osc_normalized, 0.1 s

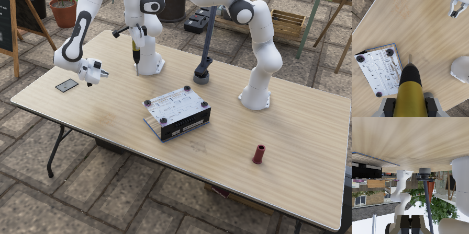R 407 -427 151, -46 79 -41, -85 -52 -4, 3. L 419 -218 410, 0 1 -100, -71 -71 -1, 37. Camera 1611 505 1215, -68 -28 -68, -42 91 5

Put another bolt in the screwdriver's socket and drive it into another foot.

[-0.007, 0.136, 0.019, 0.110, 0.086, -0.006, 0.87, -0.019, -0.042, 0.009, 0.000, 0.000, 0.000, 1.00]
